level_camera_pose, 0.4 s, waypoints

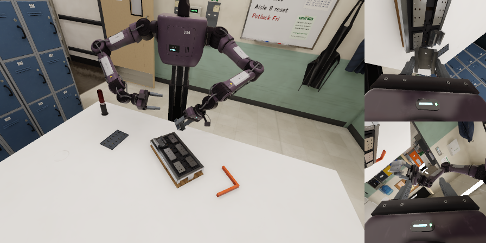R -90 505 827, 100 0 -8, 7 -51 86, 74. L 41 577 723, -65 76 5, -67 -54 -51, 52. Base. Camera 753, 5 61 79, 100 -9 0
R478626457600500492507449586074 L510644431435576505433446449052 B500500500

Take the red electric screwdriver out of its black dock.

R478626457600500492507450586074 L514652419473596502418478447042
